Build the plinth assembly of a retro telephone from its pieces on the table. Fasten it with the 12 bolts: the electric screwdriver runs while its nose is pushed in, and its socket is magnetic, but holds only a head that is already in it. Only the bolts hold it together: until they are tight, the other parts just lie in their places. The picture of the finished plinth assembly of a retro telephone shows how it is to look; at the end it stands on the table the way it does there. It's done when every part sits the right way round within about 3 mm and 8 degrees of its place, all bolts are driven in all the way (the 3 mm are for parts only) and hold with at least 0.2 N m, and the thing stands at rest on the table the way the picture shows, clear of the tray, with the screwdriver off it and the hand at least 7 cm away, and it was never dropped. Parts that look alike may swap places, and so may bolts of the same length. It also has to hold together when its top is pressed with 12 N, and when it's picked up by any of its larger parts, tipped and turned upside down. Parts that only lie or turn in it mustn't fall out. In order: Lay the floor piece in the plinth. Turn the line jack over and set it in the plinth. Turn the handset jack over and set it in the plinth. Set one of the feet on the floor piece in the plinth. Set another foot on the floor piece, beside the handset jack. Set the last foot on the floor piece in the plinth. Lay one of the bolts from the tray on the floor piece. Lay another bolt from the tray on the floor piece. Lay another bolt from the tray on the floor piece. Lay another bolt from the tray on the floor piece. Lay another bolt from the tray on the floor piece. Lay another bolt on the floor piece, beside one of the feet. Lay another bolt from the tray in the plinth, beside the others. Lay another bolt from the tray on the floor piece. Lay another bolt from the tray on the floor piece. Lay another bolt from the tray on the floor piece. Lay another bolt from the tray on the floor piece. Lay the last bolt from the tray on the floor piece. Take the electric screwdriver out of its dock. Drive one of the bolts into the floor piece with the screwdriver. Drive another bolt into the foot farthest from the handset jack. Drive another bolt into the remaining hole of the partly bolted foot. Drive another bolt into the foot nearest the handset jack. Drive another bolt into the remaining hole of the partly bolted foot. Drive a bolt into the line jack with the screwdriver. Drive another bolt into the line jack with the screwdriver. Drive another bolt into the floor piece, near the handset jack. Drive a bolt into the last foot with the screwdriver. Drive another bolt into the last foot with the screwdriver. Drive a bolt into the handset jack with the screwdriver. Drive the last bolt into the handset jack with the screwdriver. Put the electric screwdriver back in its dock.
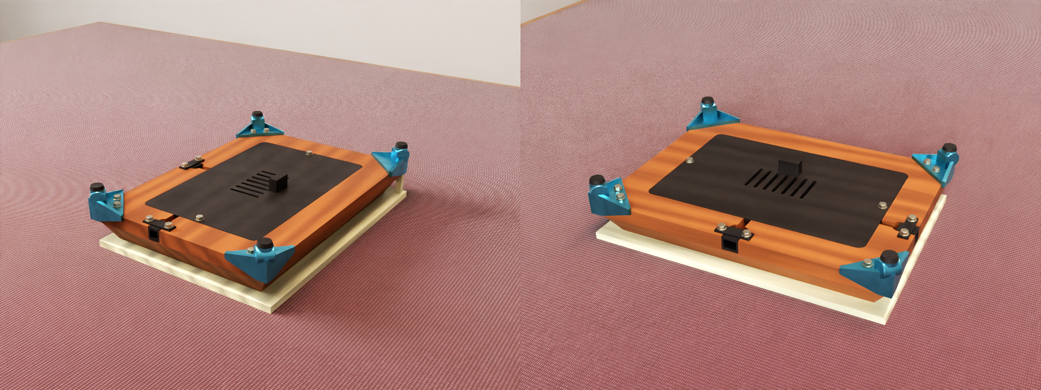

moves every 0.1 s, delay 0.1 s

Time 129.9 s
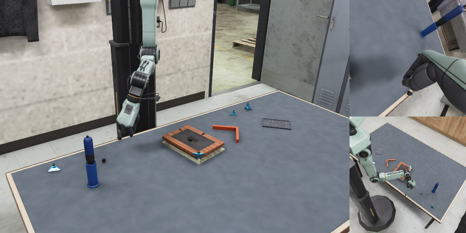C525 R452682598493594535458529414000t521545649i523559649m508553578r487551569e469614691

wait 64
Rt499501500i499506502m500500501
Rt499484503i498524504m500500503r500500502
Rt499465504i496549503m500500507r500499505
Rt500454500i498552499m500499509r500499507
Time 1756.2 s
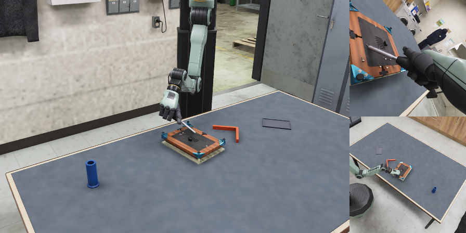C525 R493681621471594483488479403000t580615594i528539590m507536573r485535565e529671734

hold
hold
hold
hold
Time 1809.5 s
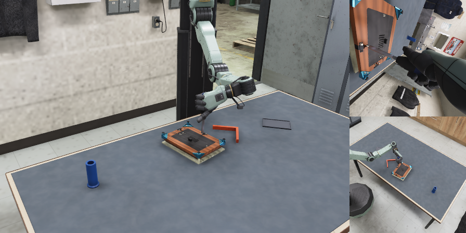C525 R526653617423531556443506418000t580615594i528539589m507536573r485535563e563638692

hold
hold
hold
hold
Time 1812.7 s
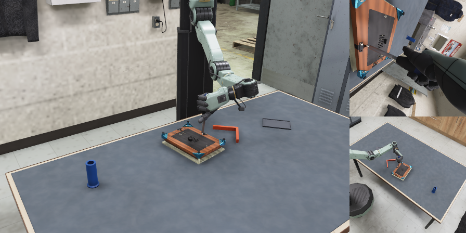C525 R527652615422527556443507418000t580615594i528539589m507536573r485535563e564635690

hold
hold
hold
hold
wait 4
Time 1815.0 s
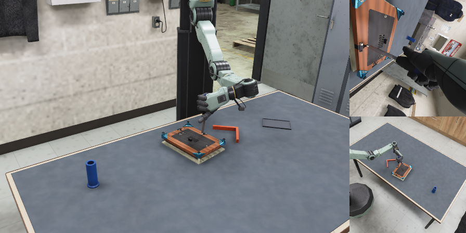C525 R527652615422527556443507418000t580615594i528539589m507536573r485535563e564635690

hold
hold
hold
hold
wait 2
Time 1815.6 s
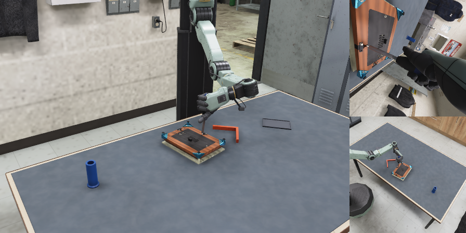C525 R527652615422527556443507418000t580615594i528539589m507536573r485535563e564635690

hold
hold
hold
hold
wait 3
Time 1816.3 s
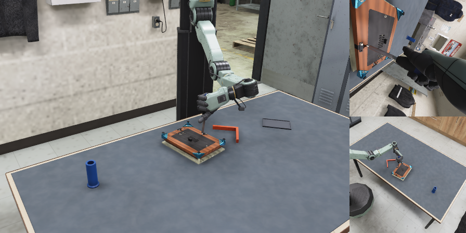C525 R527652615422527556443507418000t580615594i528539589m507536573r485535563e564635690

hold
hold
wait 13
R500495501
R500489502
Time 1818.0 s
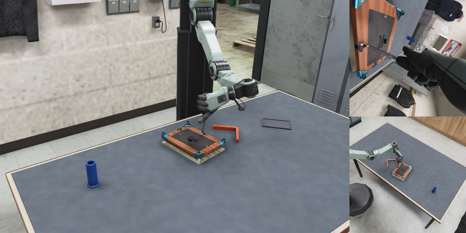C525 R527652615422527556443507418000t580615594i528539589m507536573r485535563e564635690

R499489504498497498500
R497492507497494496500
R496496511497491496500
R495499512497490496500
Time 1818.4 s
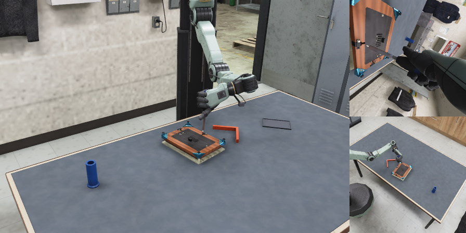C525 R527649617420531552448507415000t580615594i528539589m507536573r485535563e563640694

R495503510497491496500
R496505507497494497500
R498504505499497498500
hold
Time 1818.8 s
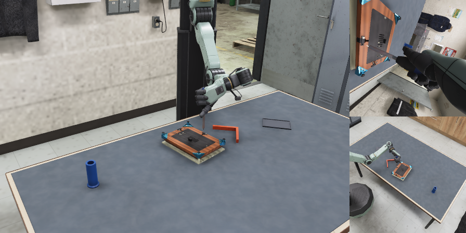C525 R525650621416537539460506409000t580615594i528539589m507536573r485535563e560650703

hold
hold
R500499500
hold
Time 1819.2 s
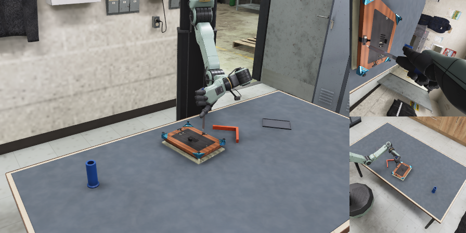C525 R525650621416537539460506408000t580615594i528539589m507536573r485535563e560651704

hold
hold
hold
hold
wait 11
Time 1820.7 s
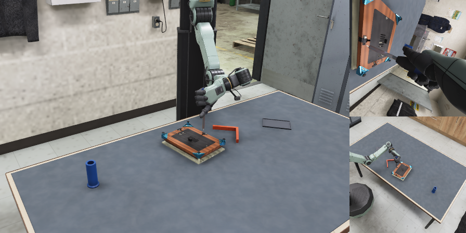C525 R525650621416537539460506408000t580615594i528539589m507536573r485535563e560651704

hold
hold
hold
hold
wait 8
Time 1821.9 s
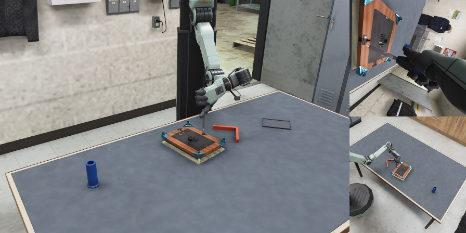C525 R525650621416537539460506408000t580615594i528539589m507536573r485535563e560651704

hold
hold
hold
hold
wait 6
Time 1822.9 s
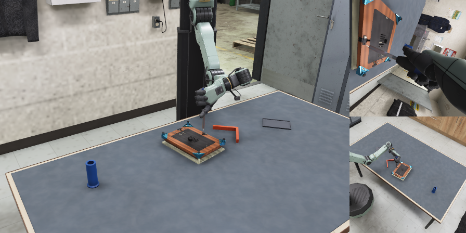C525 R525650621416537539460506408000t580615594i528539589m507536573r485535563e560651704

hold
hold
hold
hold
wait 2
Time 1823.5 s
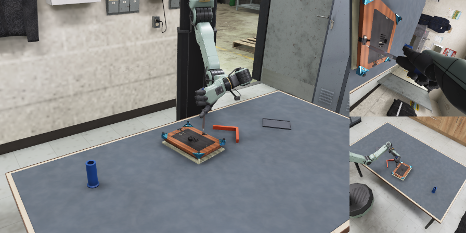C525 R525650621416537539460506408000t580615594i528539589m507536573r485535563e560651704

hold
hold
hold
hold
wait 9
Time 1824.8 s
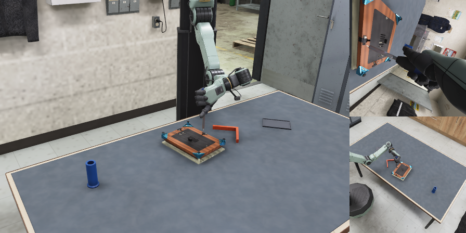C525 R525650621416537539460506408000t580615594i528539589m507536573r485535563e560651704

hold
hold
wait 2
R500500500
R500503499
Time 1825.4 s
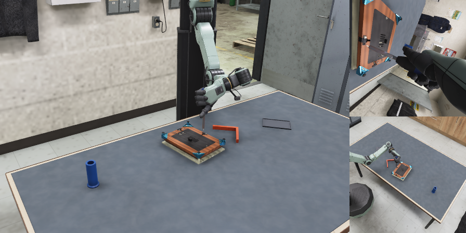C525 R525650621416537539460506408000t580615594i528539589m507536573r485535563e560651704

R499505499
R499506499
R499505499
hold
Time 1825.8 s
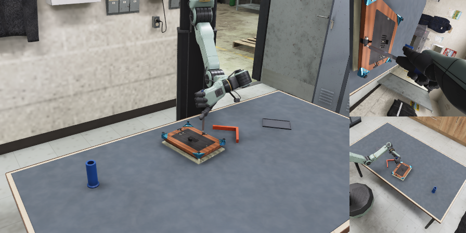C525 R524653620416537539460506408000t580615594i528539589m507536573r485535563e560651704

hold
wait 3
R501500500
R501501501
R501501501
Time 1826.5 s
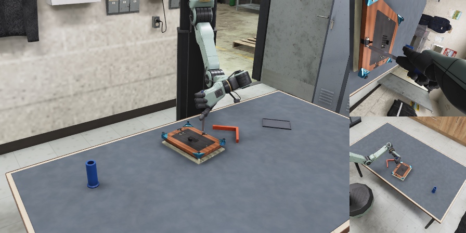C525 R524653620416537539460506408000t580615594i528539589m507536573r485535563e560651704

R501501501
R501501501
hold
hold
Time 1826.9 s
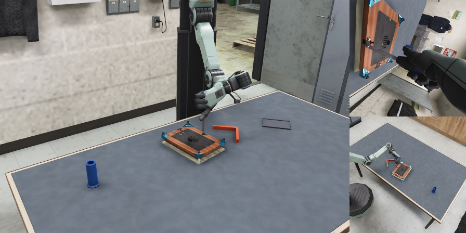C525 R525654621416537539460506408000t580615594i528539589m507536573r485535563e560652705

hold
hold
R500499500
R500500500
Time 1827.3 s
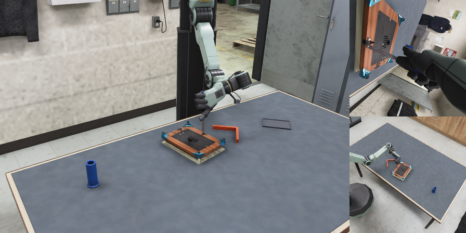C525 R525654621416537539460506408000t580615594i528539589m507536573r485535563e560652705

R500501500
R500502500
R500502500
R500502500
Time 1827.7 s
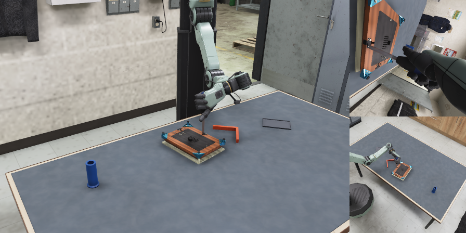C525 R524655621416537539460506408000t580615594i528539589m507536573r485535563e560652705

R500503500
R500504500
R500504500
R500505500
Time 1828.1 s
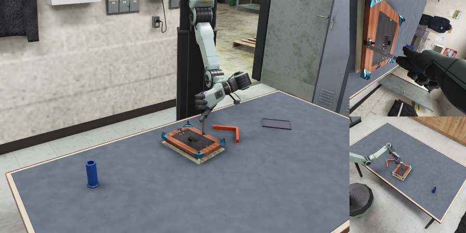C525 R524655621416538539460506408000t580615594i528539589m507536573r485535563e560652705

R500505500
hold
hold
hold
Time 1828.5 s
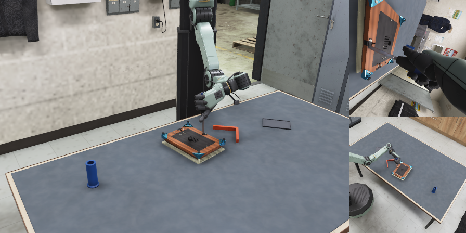C525 R524656621416538539460506408000t580615594i528539589m507536573r485535563e559652705

hold
R501504500
hold
hold
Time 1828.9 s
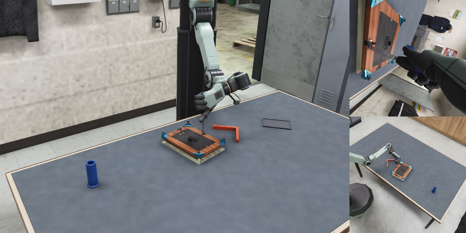C525 R524656621416539539460506408000t580615594i528539589m507536573r485535563e559652705

hold
R500504500
hold
hold
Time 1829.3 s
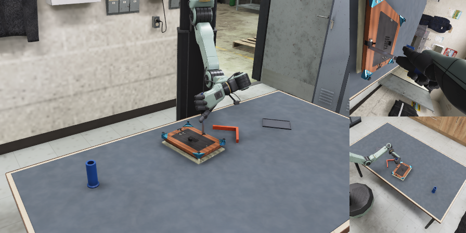C525 R524656621416539539460506408000t580615594i528539589m507536573r485535563e559652705

hold
R501504500
hold
hold
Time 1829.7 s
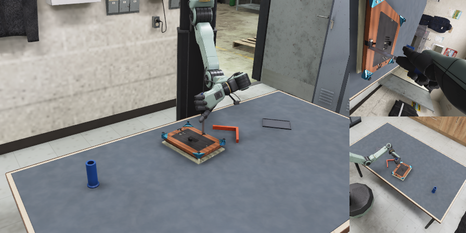C525 R524656621416539539460506408000t580615594i528539589m507536573r485535563e559652705

hold
hold
hold
R500504499
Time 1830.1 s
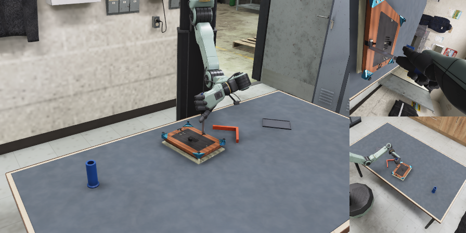C525 R524657621416539539460506408000t580615594i528539589m507536573r485535563e559652705

hold
hold
R501504500
hold
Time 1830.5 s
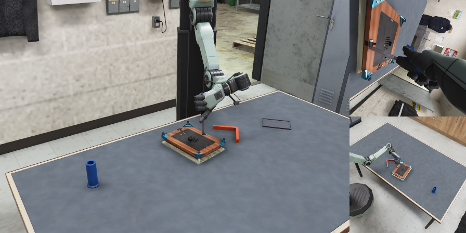C525 R524657621416539539460506408000t580615594i528539589m507536573r485535563e559652705

hold
hold
hold
Ri500501491
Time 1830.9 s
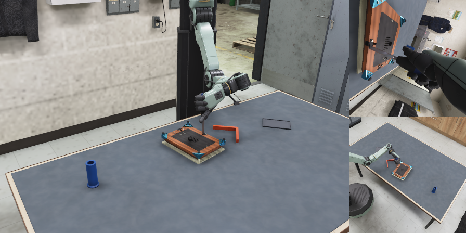C525 R524657621416538538461506408000t580615595i528539589m507536573r485535563e559652705

hold
hold
hold
hold
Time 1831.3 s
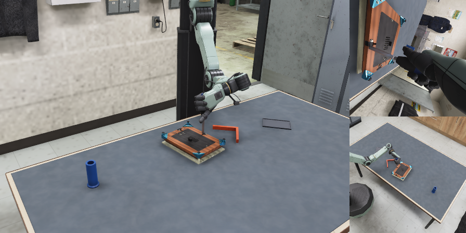C525 R524657621416539539460506408000t580615595i528539589m507536573r485535562e559652705

hold
hold
hold
hold
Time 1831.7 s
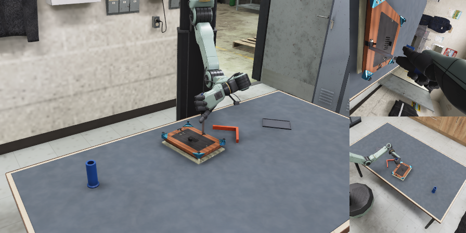C525 R524657621416539539460506408000t580615595i528539589m507536573r485535562e559652705

hold
hold
hold
hold
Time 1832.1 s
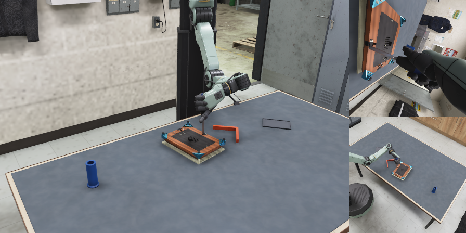C525 R524657621416539539460506408000t580615595i528539589m507536573r485535562e559652705

hold
hold
hold
hold
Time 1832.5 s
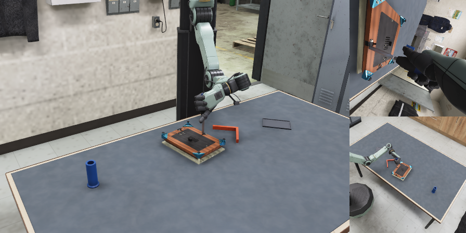C525 R524657621416539539460506408000t580615595i528539589m507536573r485535562e559652705

hold
hold
hold
hold
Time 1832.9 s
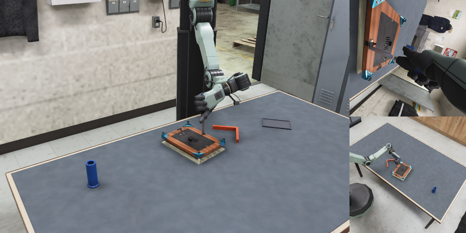C525 R524657621416539539460506408000t580615595i528539589m507536573r485535562e559652705

hold
hold
hold
hold
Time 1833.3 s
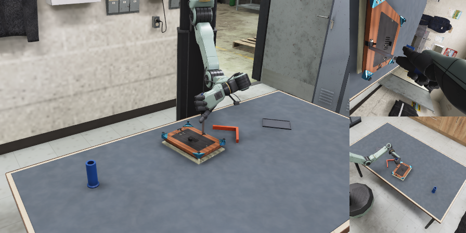C525 R524657621416539539460506408000t580615595i528539589m507536573r485535562e559652705

hold
hold
hold
hold
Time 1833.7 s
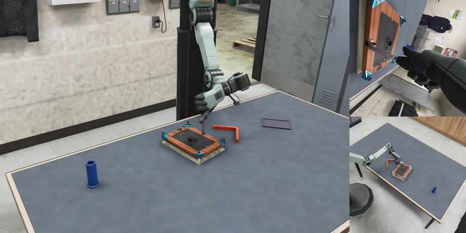C525 R524657621416539539460506408000t580615595i528539589m507536573r485535562e559652705

R501502500
R501500499
R501499499
R500499500500500500500
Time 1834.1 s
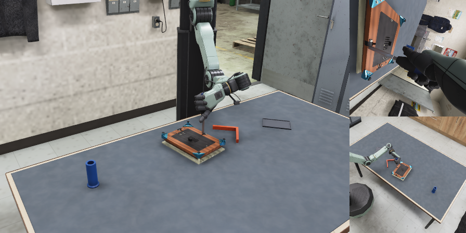C525 R524656621416538539460506408000t580615595i528539589m507536573r485535562e560652705

R496501500499500496500
R492502501499500493500
R488504502498500490500
R486505502497500488500
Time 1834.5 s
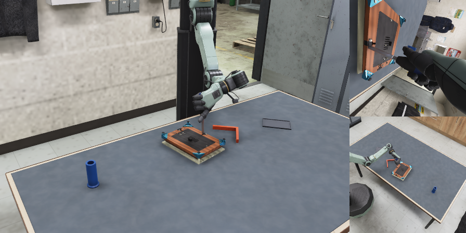C525 R522657621419544538461508408000t580615595i528539589m507536573r485535562e558653705

R486506503497500487500
R486507503498500487500
R486508503498500487500
R487508503497500488500
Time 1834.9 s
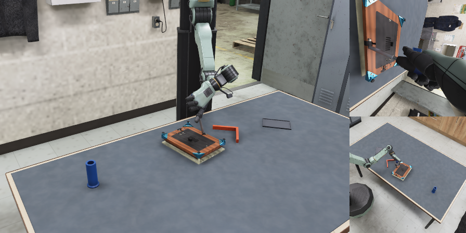C525 R516661622429560536463512408000t580615594i528539589m507536573r485535562e553654706

R489507503498500489500
R491505502499500491500
R493499501499500495500
R494493501499500497500
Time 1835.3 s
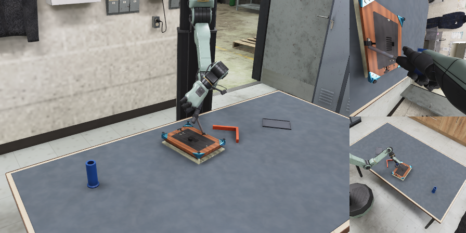C525 R512664623438570535465515407000t580615594i528539589m507536573r485535562e547656707

R488491500498498496500
R480494499496496493500
R470501498495495489500
R464506497494494487500
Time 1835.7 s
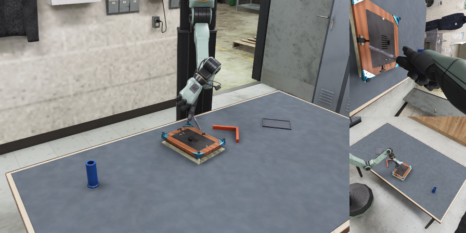C525 R506662622442576529470514406000t580615594i528539589m507536573r485535562e543656707

R462509496493493486500
R462512496493493486500
R463514497492493486500
R464516497492493486500
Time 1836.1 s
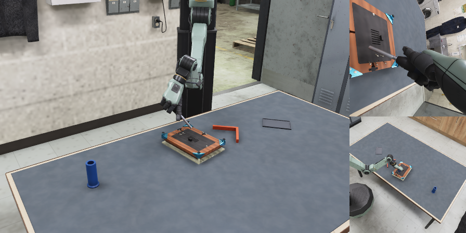C525 R490667620457589517482510402000t580615594i528539589m507536573r485535562e530658710

R466518496493493486500
R470519495493494487500
R477519495494495490500
R485516497496496493500
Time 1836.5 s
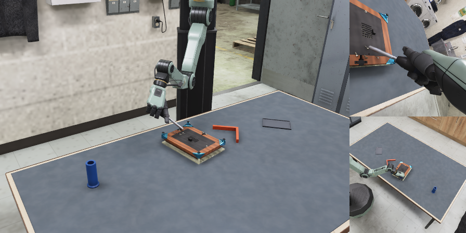C525 R476675618473596504493503400000t580615594i528539589m507536573r485535562e518658714

R493509498
hold
hold
hold
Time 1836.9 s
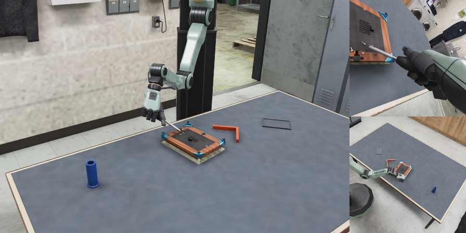C525 R474679617477597502496501400000t580615594i528539589m507536573r485535562e515658716

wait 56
R501500500
R503503500
R505506500
R506505500
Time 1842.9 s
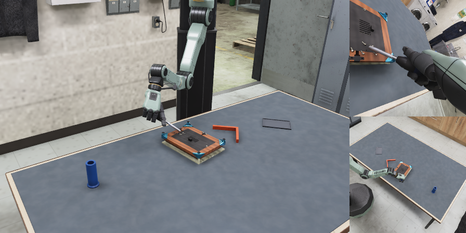C525 R474680617477597502496501400000t580615594i528539589m507536573r485535562e515659716

R506503499499500499500
R506500499
R506499499
R507499499
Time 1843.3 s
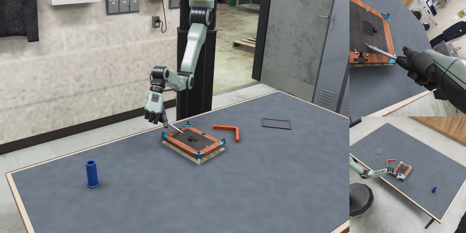C525 R477682616478598501496500400000t580615594i528539589m507536573r485535562e517660717

R508499500
R510499500
R511499499
R511499499
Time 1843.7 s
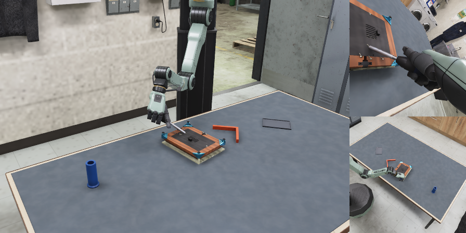C525 R480682616478598501496500400000t580615594i528539589m507536573r485535562e518660717

R512499499
R512499499
R512499499
R512499499
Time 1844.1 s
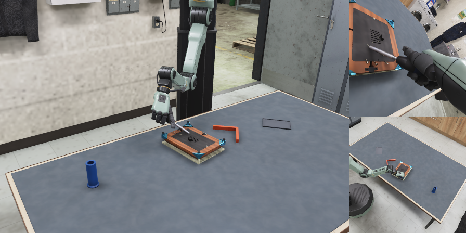C525 R485682615478598501496500400000t580615594i528539589m507536573r485535562e521661718

R512499499
R512499500
R510500500
R506500500
